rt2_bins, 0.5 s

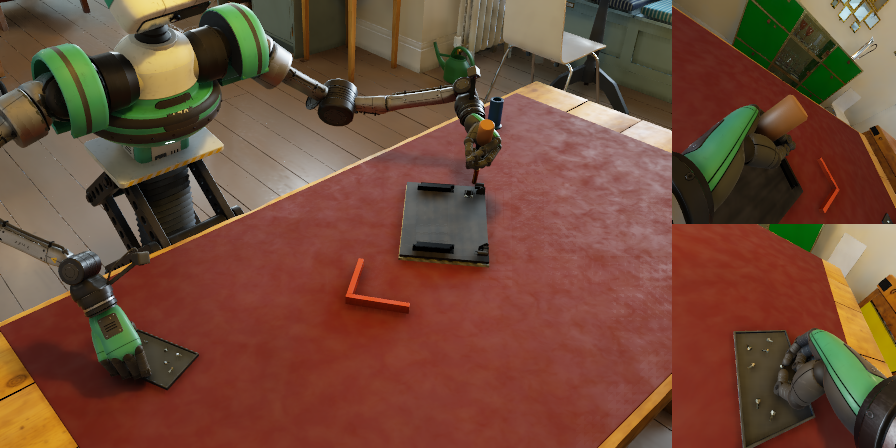R 497 -332 758, 5 22 -97, 97 -24 -1, 0, tips 18 36 106, 18 58 107, 7 44 74, -10 41 66, -22 39 60. L 598 451 945, 24 -91 -33, -94 -31 17, 0, tips 14 -46 122, 23 -44 124, 5 -46 123, -9 -34 67, -21 -35 66. Base. Camera 1409 -653 1720, -62 54 -58, 66 75 0

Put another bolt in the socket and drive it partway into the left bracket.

0 128 128 128 128 128 128 255 128 130 128 129 124 128 128 128 128 128 128 128 128 128 128 128 128 128 128 128 128 255 128 128 128 128 128 128 128 128 128 128 128 128 128 128 128 128 128 128
